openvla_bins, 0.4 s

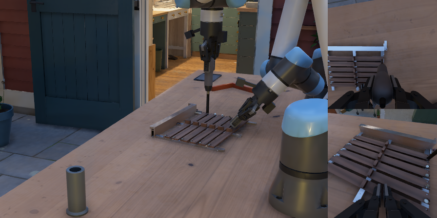R 239 36 1504, -66 70 29, 11 -28 95, 6. L 159 -155 1606, -2 96 29, 49 -24 83, 34. Camera 513, 1 -96 -29

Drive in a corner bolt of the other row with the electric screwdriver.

128 128 128 128 128 128 24 127 129 129 128 128 128 72
